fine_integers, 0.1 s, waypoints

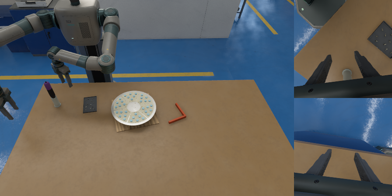R 688 -382 116, 0 1 -100, -100 0 0, 70. L 427 -105 116, 0 0 -100, 59 81 0, 70. Base. Camera 1502 437 1109, -67 3 -74, 4 100 0
68831,-38179,11601,-22178,22188,120,6991,42678,-10491,11610,-9720,-29844,-18,7002,0,0,0

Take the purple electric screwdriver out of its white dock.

68842,-37944,11714,-22201,22200,84,6934,42685,-10316,11668,-9722,-29859,37,7002,211,-2129,-73
